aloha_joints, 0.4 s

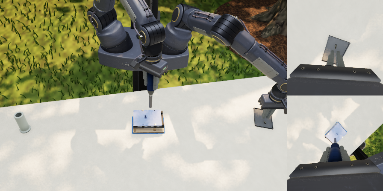R joints -47 47 -19 81 -3 65 69, 465 49 240, -1 0 -100, -58 -82 0, 32. L joints 13 65 -66 71 47 60 113, 415 568 36, -9 -1 -100, 6 -100 1, 7. Torso joints 528. Base. Camera 1233 56 920, -72 -3 -69, -5 100 0
[0.234, 1.140, -1.145, 1.246, 0.821, 1.049, 1.970, 0.07, -0.815, 0.819, -0.328, 1.411, -0.056, 1.129, 1.209, 0.30, 0.528, 0.000, 0.000, 0.000]

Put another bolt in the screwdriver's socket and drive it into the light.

[0.230, 1.146, -1.145, 1.249, 0.824, 1.038, 1.976, 0.08, -0.816, 0.818, -0.328, 1.410, -0.056, 1.131, 1.209, 0.00, 0.528, 0.000, 0.000, 0.000]
